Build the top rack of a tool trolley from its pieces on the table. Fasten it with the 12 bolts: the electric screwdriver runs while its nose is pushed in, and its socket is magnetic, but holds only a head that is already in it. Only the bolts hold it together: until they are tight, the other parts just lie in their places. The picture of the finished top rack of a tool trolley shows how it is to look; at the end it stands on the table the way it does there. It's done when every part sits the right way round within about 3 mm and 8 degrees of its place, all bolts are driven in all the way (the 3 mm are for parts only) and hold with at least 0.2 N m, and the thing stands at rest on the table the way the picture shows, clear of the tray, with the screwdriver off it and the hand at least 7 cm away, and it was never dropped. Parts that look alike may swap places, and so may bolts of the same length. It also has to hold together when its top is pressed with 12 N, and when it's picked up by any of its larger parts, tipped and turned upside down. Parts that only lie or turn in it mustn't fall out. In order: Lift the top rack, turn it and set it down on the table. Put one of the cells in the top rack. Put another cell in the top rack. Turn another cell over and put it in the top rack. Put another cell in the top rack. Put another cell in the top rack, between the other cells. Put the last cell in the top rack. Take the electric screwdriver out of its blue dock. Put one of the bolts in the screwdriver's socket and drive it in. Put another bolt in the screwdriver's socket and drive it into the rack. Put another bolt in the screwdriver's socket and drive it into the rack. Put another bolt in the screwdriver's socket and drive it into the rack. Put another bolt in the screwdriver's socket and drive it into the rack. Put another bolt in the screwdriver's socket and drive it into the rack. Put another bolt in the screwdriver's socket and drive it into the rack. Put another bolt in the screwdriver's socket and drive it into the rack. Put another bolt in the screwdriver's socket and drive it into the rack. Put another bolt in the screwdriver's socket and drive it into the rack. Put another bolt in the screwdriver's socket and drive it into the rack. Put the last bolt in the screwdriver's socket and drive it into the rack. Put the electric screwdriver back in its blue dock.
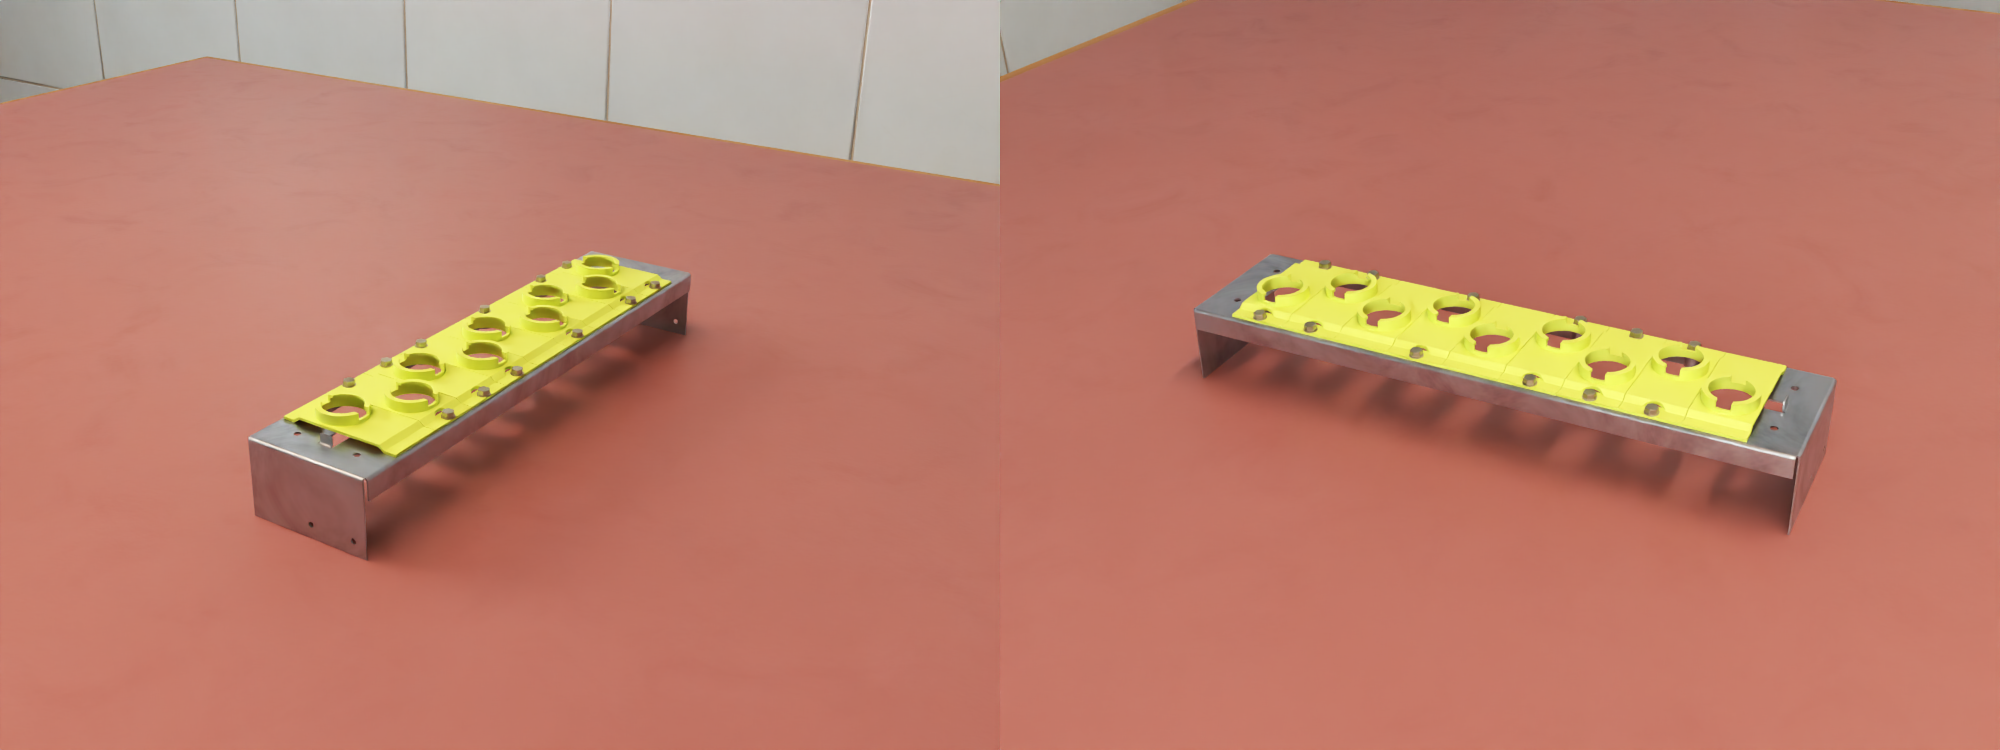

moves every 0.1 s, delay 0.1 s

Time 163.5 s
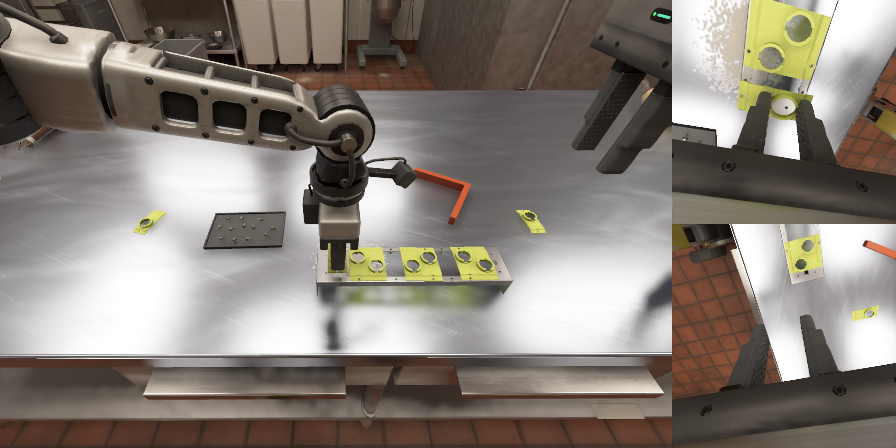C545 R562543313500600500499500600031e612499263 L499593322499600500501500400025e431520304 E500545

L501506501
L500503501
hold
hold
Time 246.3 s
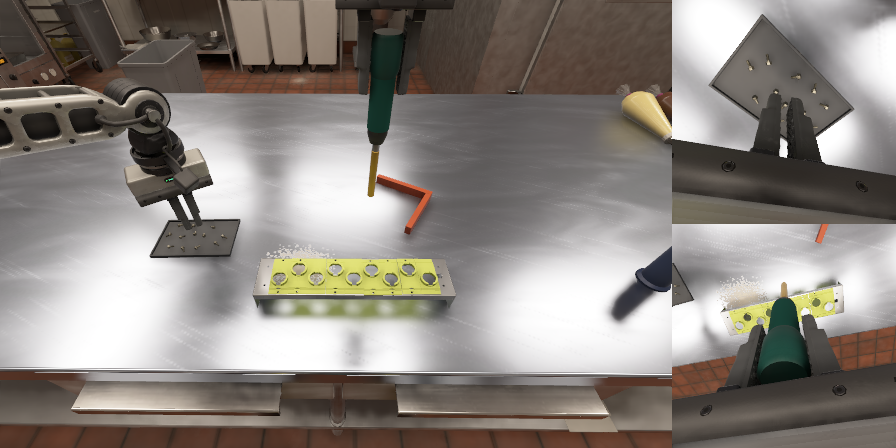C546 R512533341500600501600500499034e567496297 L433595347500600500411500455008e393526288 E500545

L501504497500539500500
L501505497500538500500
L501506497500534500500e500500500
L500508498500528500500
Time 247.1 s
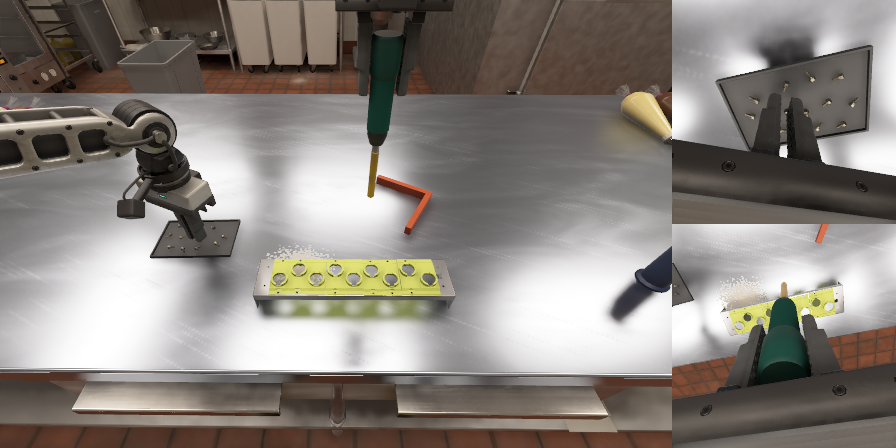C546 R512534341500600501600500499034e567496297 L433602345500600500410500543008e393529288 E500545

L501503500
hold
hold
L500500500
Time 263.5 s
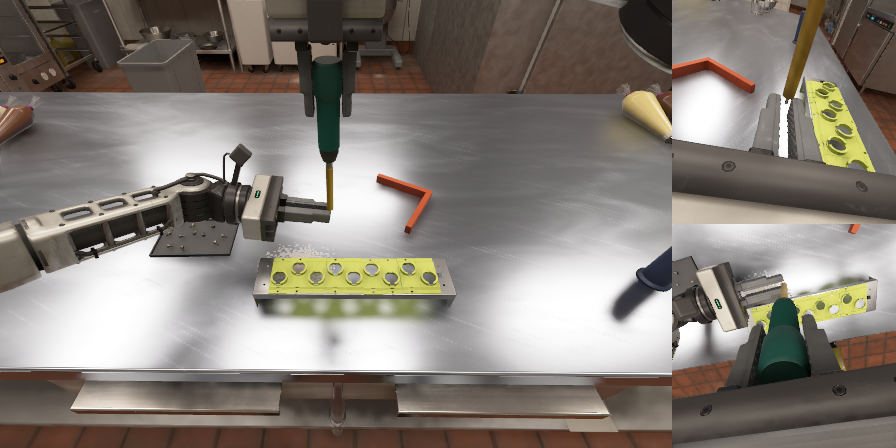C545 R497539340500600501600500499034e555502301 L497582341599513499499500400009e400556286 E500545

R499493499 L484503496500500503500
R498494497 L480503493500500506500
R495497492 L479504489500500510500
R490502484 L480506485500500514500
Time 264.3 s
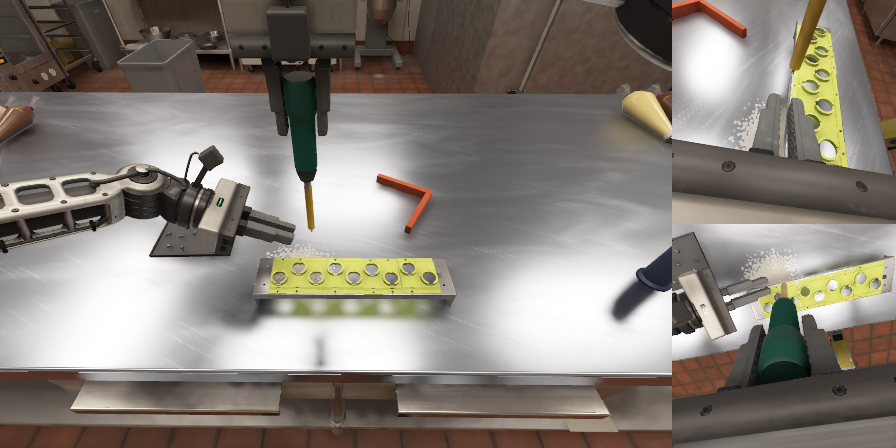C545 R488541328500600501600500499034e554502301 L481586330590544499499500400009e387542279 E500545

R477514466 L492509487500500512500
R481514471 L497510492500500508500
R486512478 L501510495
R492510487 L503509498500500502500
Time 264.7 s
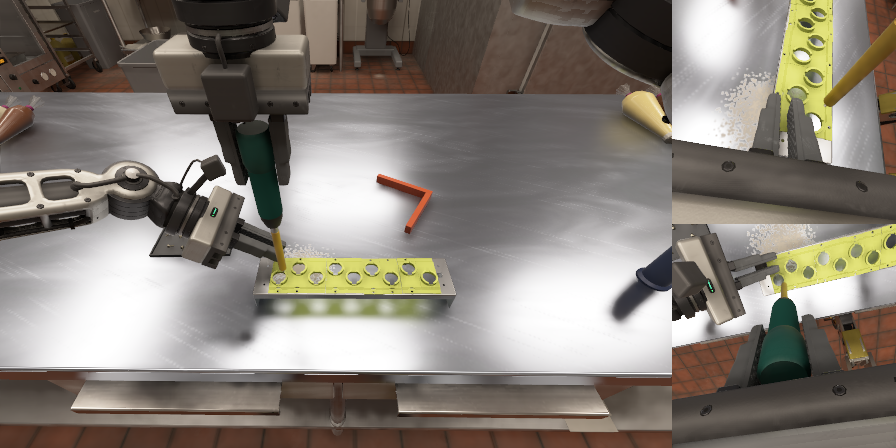C545 R478548314500600501600500499034e549503302 L478591325582557499499500400009e385536278 E500545

R496508494 L503507499
R498506498 L502504500
R499503500 L500503500
hold
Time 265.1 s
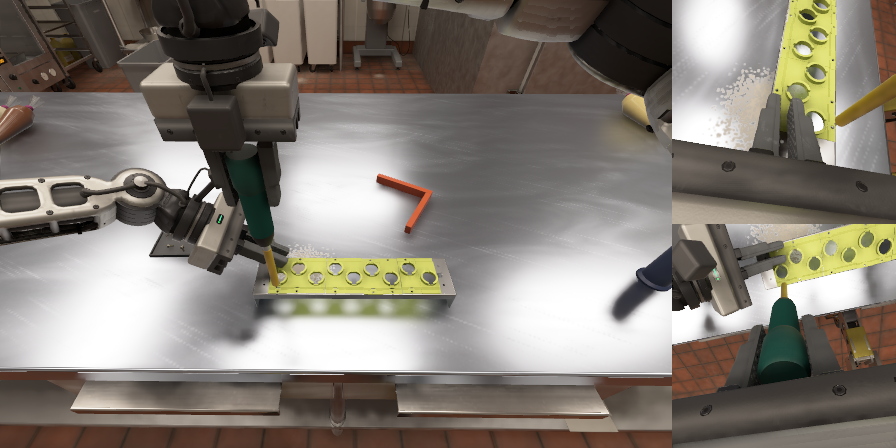C545 R477551312500600501600500499034e548505302 L479593325582558499499500400009e385536278 E500545

hold
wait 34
R500500499
R501501499 L500499500
R501503499
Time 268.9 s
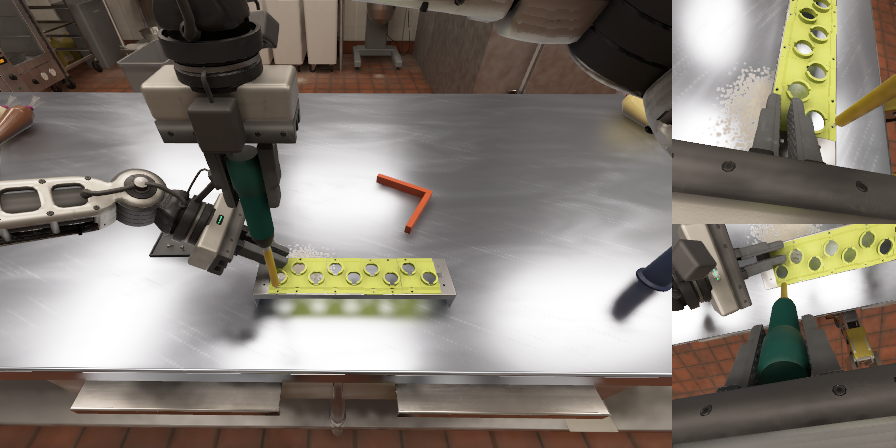C545 R477551312500600501600500499034e548505302 L479593325582558499499500400009e385536278 E500545

R501503499 L500498500
R500503499 L500498500
R500502499
R500501500
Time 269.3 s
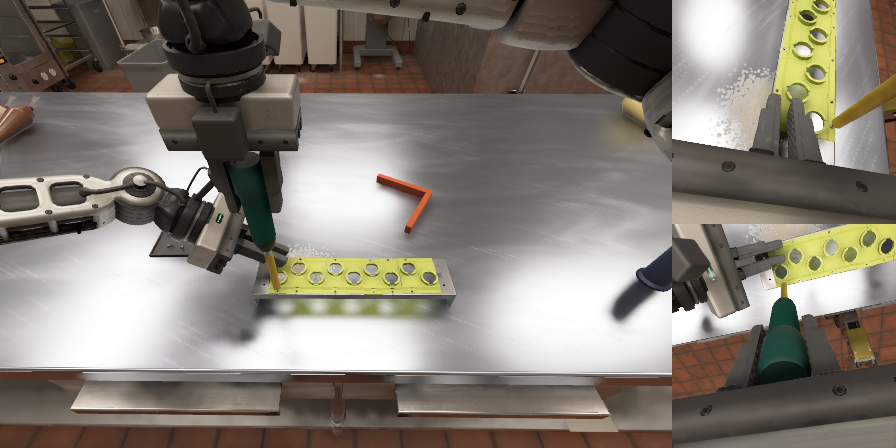C545 R477553312500600501600500499034e549505302 L479592325582558499499500400009e385536278 E500545

R500501500
R500501500
hold
R499500500
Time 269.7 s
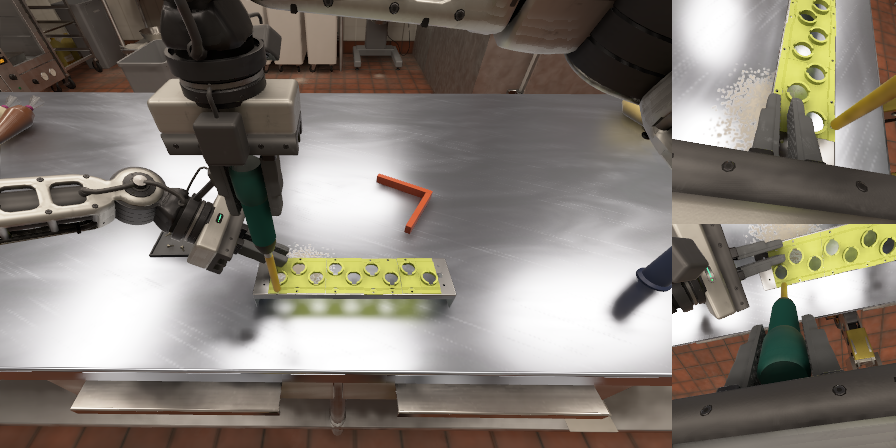C545 R477554312500600501600500499034e549506302 L479592325582558499499500400009e385536278 E500545

hold
hold
hold
hold
hold
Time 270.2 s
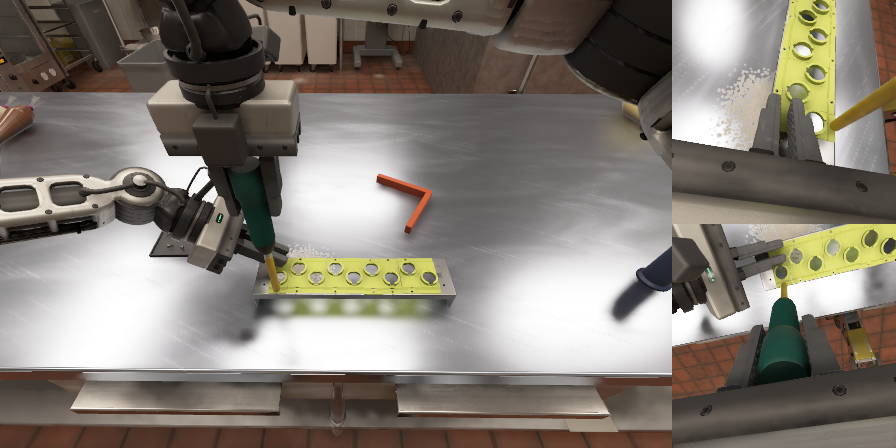C545 R477554312500600501600500499034e549506302 L479592325582558499499500400009e385536278 E500545

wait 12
L500501500
hold
L500501500
hold
hold
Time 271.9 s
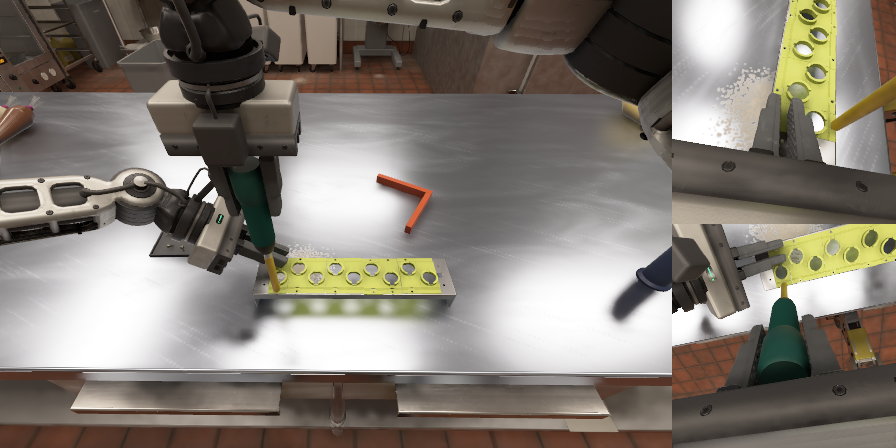C545 R477554312500600501600500499034e549506302 L479593325582558499499500400009e385536278 E500545

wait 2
Le499509497
hold
L500502500
hold
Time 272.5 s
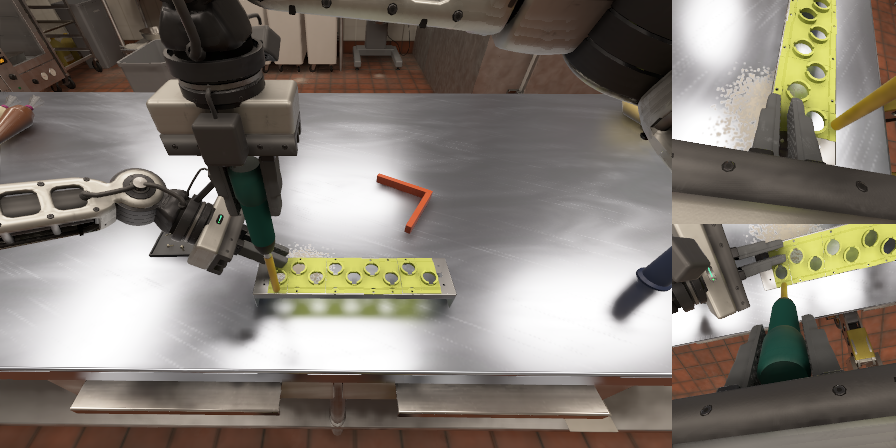C545 R477554312500600501600500499034e549506302 L479593325582558499499500400009e385539278 E500545

hold
hold
hold
hold
L500501500
L500502500
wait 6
R500501500
R500503500
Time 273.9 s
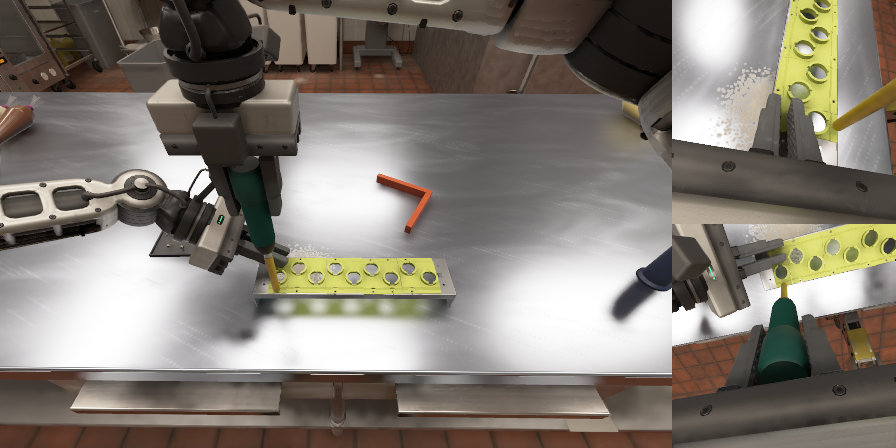C545 R477554312500600501600500499034e549506303 L479593325582557499499500400009e385539278 E500545

R500504500
R500505500
hold
R500504500
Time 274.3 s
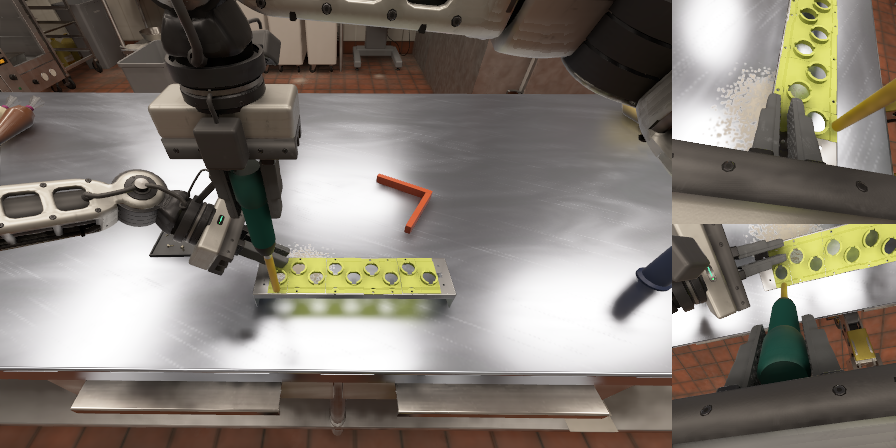C545 R477555312500600501600500499034e549506303 L479593325582558499499500400009e385539278 E500545

R500504500
R500504500499500500500
hold
R500504500
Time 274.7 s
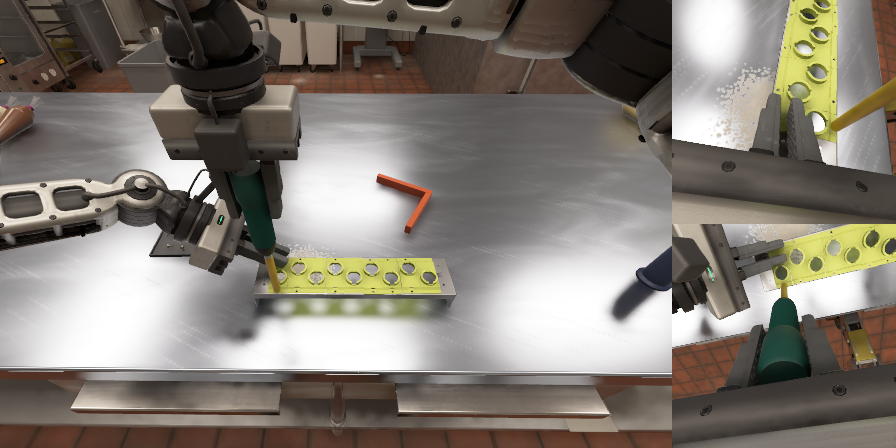C545 R477555312500600501600500499034e549507303 L479593325582558499499500400009e385539278 E500545

hold
R500505500
hold
hold
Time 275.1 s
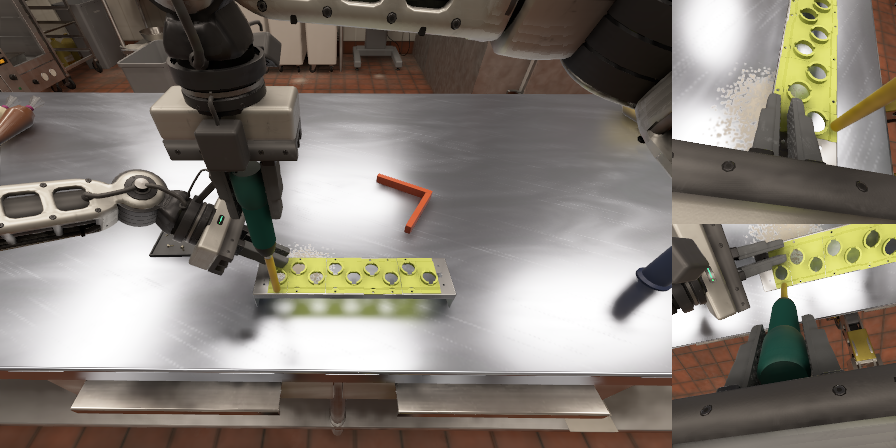C545 R477555312500600501600500499034e549507303 L479593325582558499499500400009e385539278 E500545

hold
hold
hold
hold
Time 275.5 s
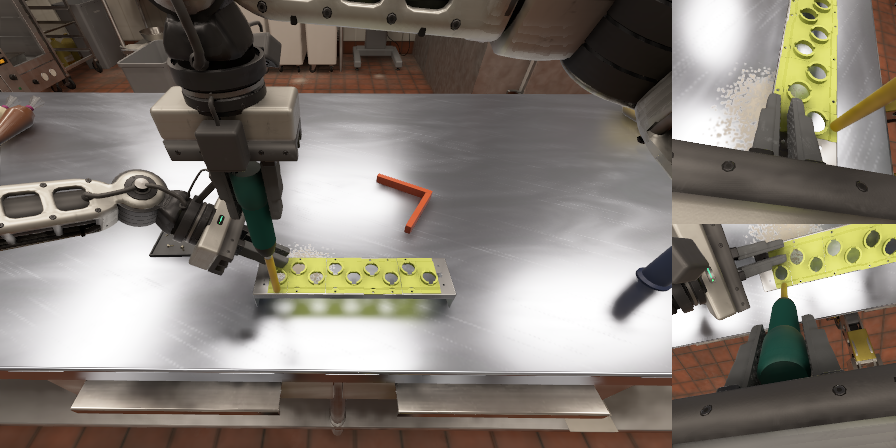C545 R477555312500600501600500499034e549507303 L479593325582558499499500400009e385539278 E500545

R500505500
hold
hold
hold
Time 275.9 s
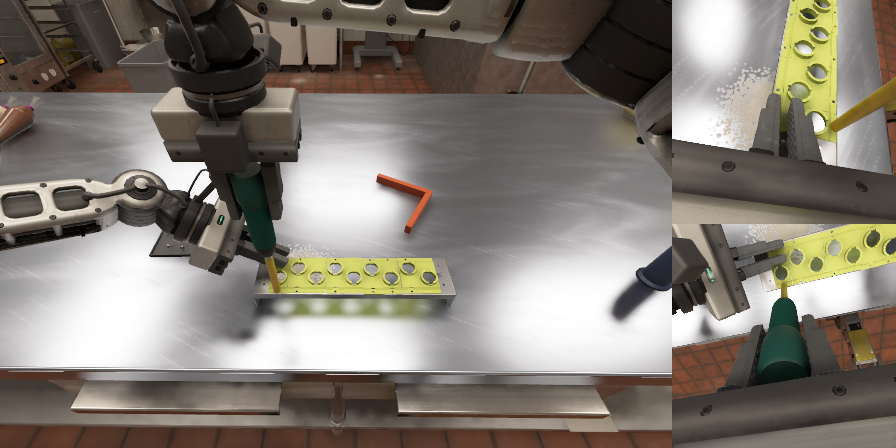C545 R477556312500600501600500499034e549507303 L479593325582558499499500400009e385539278 E500545

hold
hold
hold
R500505499
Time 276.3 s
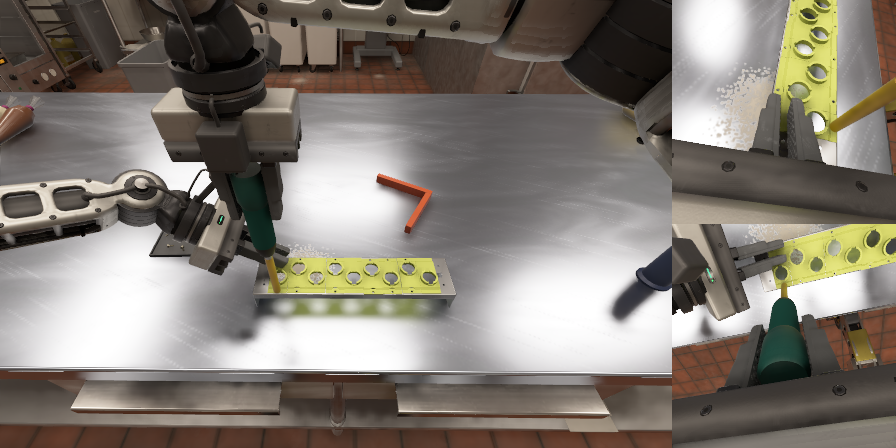C545 R477556312500600501600500499034e549507303 L479593325582558499499500400009e385539278 E500545

hold
hold
R500504500
hold
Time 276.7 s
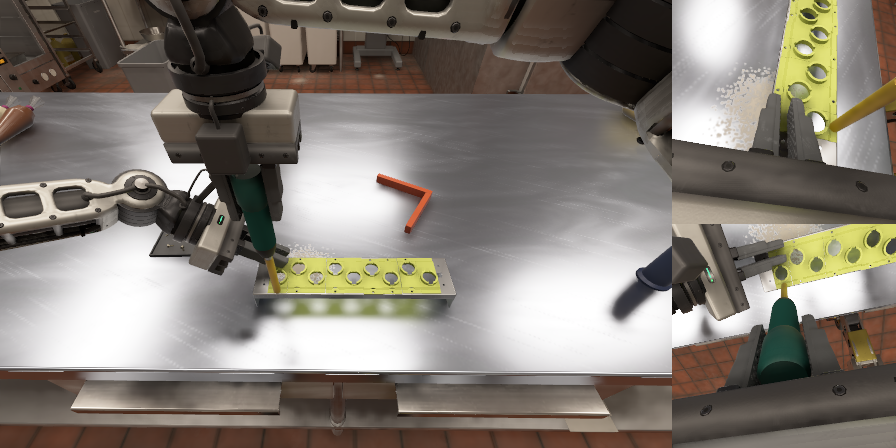C545 R477556312500600502600500499034e549507303 L479593325582558499499500400009e385539278 E500545

hold
R500505500
hold
hold
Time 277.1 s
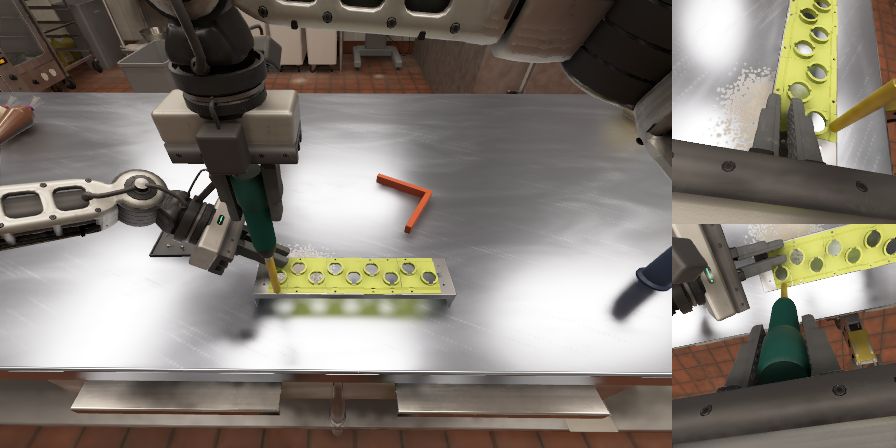C545 R477556312500600501600500499034e549507303 L479593325582558499499500400009e385539278 E500545

hold
hold
hold
hold
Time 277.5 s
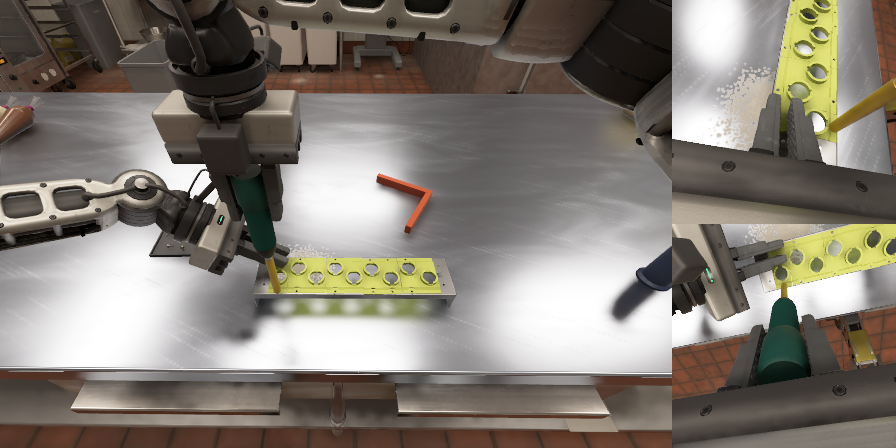C545 R477556312500600501600500499034e549507303 L479593325582558499499500400009e385539278 E500545

Re499525506 Le500509497
hold
L499502500
hold
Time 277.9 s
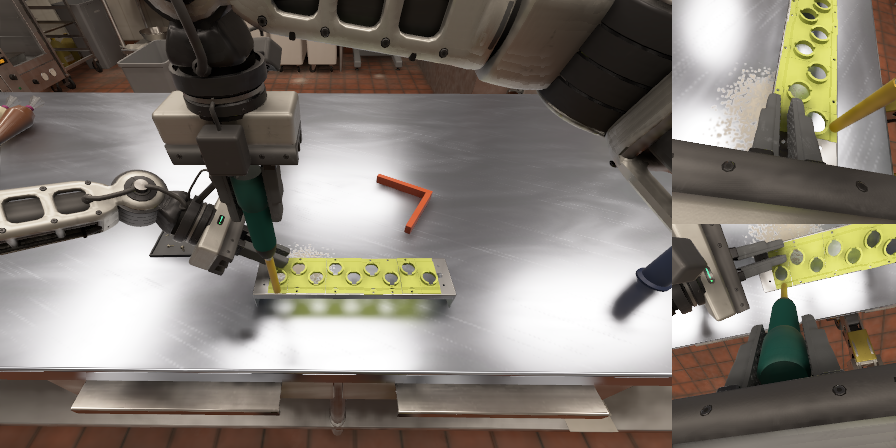C545 R477556312500600501600500499034e548513304 L479593325582558499499500400009e385541277 E500545

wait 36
L500503500
R500503500
R500501500 L500505500
R500499499
R501495500 L499506499
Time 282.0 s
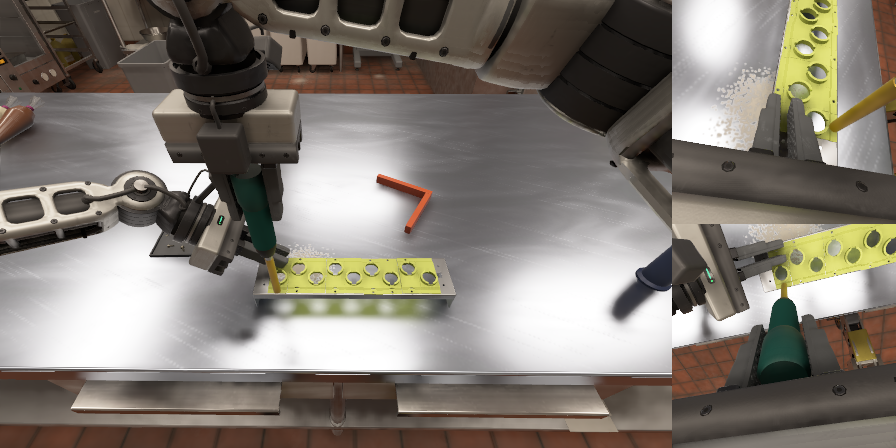C545 R477556312500600501600500499034e548512304 L479593326582557500499501400009e385542277 E500545

R501490500 L499507499
R505483504 L499506499
R511482509 L499504499
R519483516e516486497 L497499499499500501500
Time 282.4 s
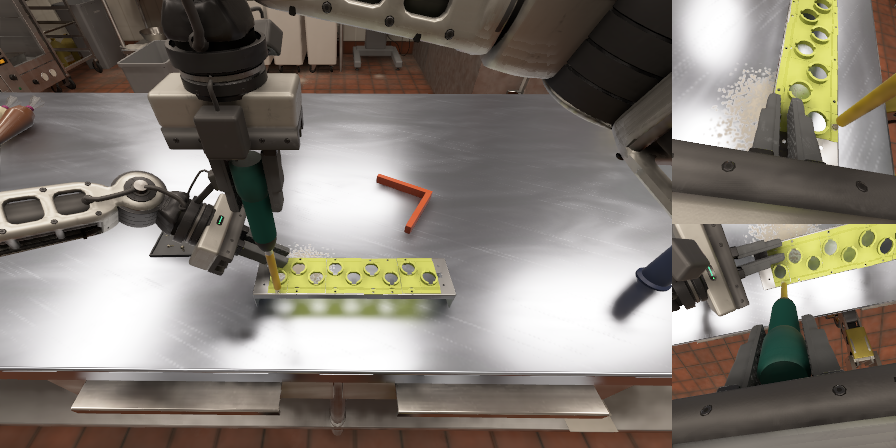C545 R479551313500600501600500499034e550510304 L479593326582557500499501400009e385542277 E500545

R526482522e522482496 L495492500498499502500
R532480526 L493487502495495503500
R536480529e524486494 L491487503490490505500
R537480531e523485492 L488493505484485508500
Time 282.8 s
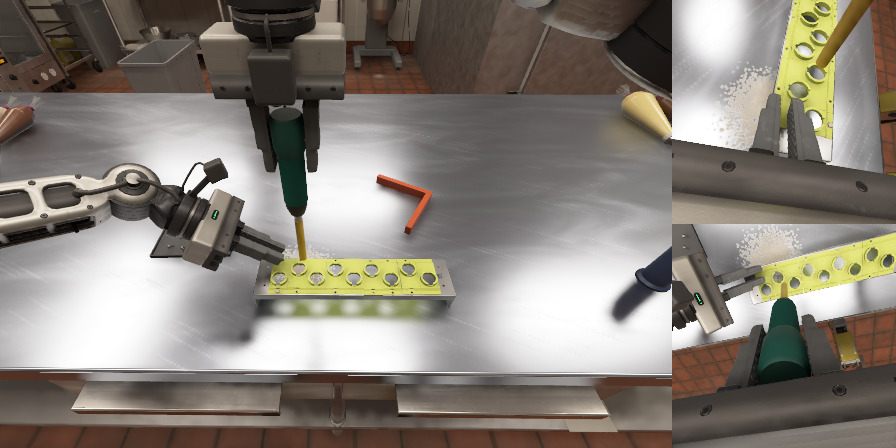C546 R490544323500600501600500499034e559504302 L476590326580560500505494400009e382538276 E500545

R537480531 L486498508479480510500
R535482528e516487492 L486503508476477511500
R530485525 L486506508475475512500
R523487519 L485506508475473512500
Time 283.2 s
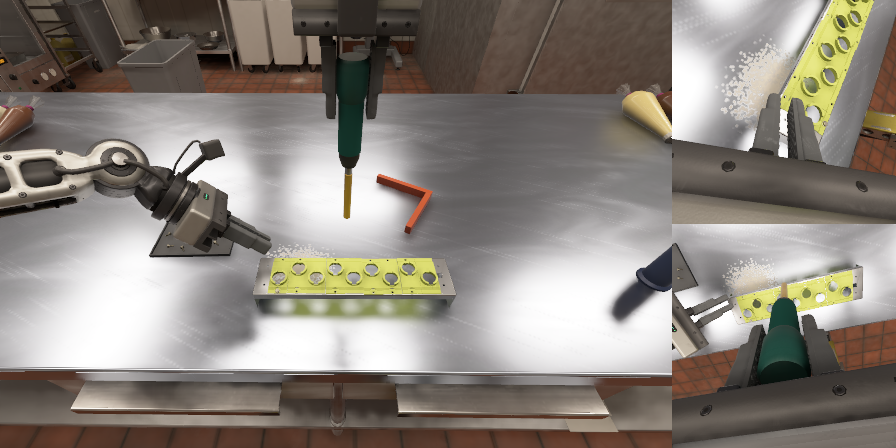C545 R507535336500600501600500499034e567498299 L471589329569572502538467414009e384530278 E500545

R516492512 L485505508476472512500e508480509
R509495506e503497498 L485505508478470512500
L485505509481469512500
R500499500 L484506508482468512500
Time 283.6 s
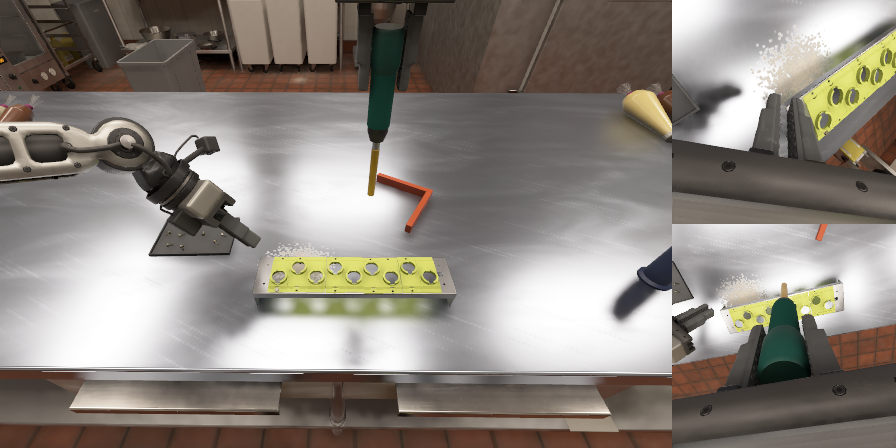C545 R514531340500600501600500499034e568497298 L464591333554584502575453454009e388521282 E500545

L484506508483467512500
L484504508484467512500
L484504508486466512500
L485504508488465512500e511492508
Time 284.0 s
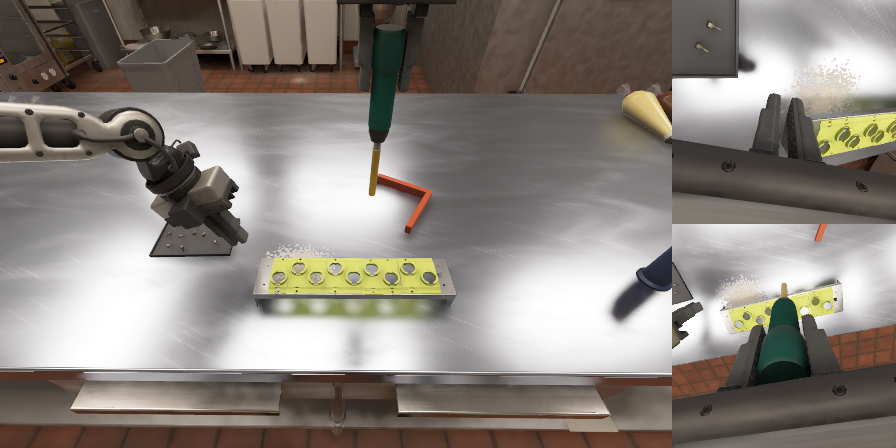C545 R513532340500600501600500499034e568498298 L457594337536593503593464508009e393515286 E500545

L485504508490465512500e508499507
L484504508492464512500
L484505508494464512500e511496509
L486506507495467512500e510503509
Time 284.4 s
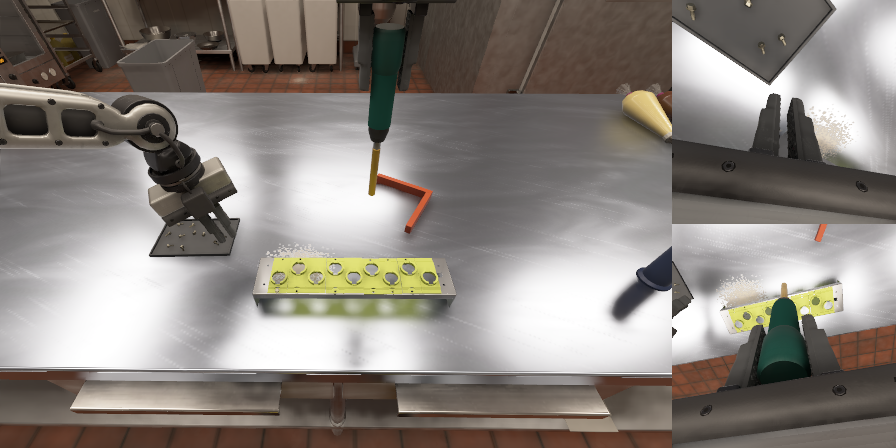C545 R513531340500600501600500499034e568497298 L451595340519598503582482555009e396513288 E500545

L488509505495471510500
L491510505497477508500
L494511503498485505500
L496510501499492502500
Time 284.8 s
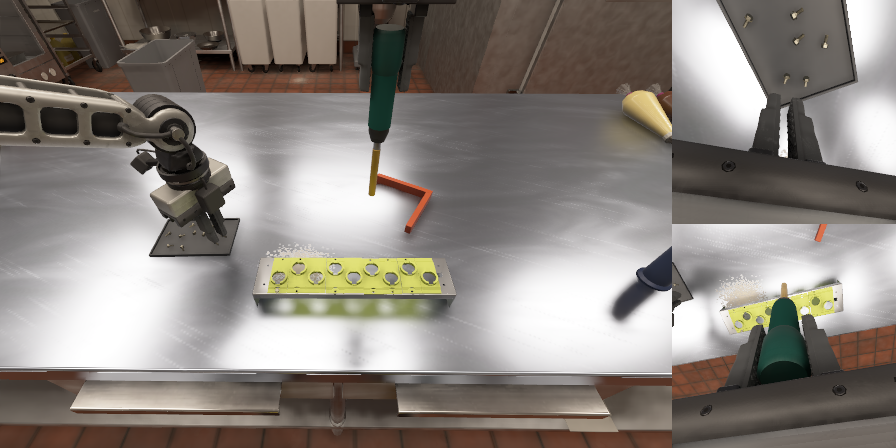C545 R513532340500600501600500499034e568498298 L445599343501600501550498587009e402515292 E500545

L498508500499497501500
L500505500
hold
hold
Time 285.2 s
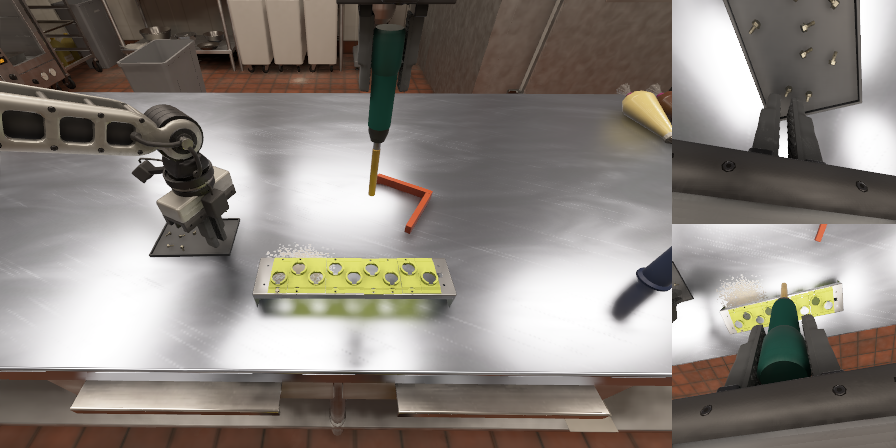C545 R513532340500600501600500499034e568498298 L444602343500600500545500589009e402516293 E500545

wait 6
L500501500
L500502500
L500503500
L500504500e498507500
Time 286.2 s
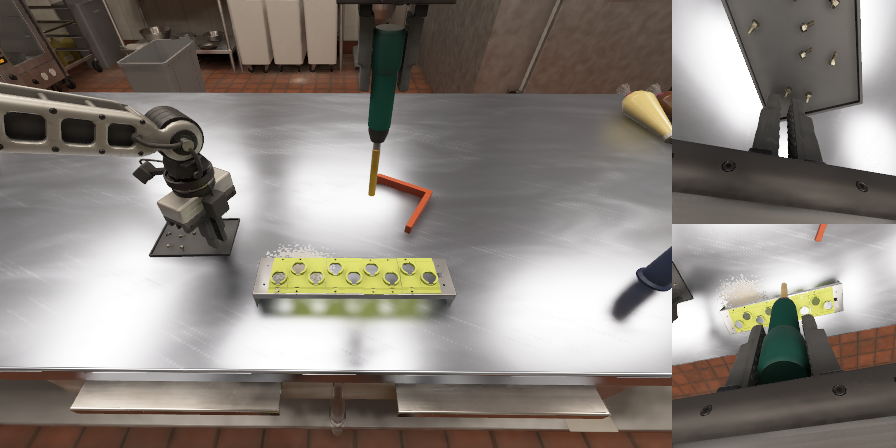C545 R513532340500600501600500499034e568498298 L444603343500600500546500589009e402516293 E500545

L500505500
L500505500e498508500
L500504501
L499503500
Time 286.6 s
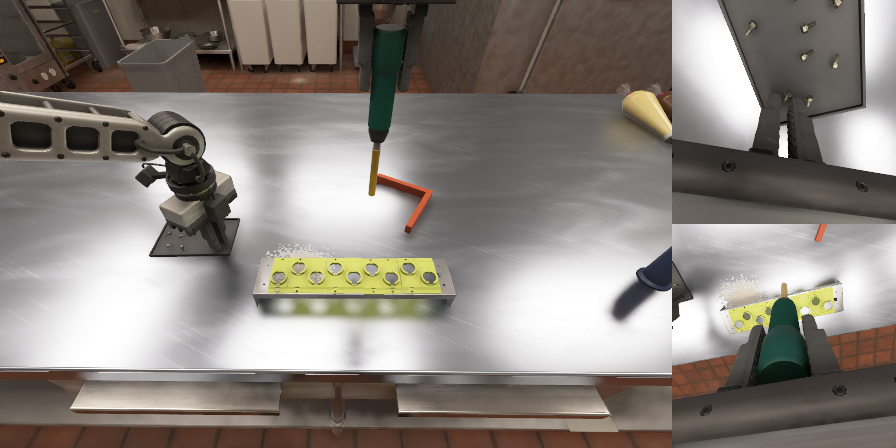C545 R513532340500600501600500499034e568498298 L444605343500600500546500589009e402520293 E500545

hold
R500499500 L501501500
hold
hold
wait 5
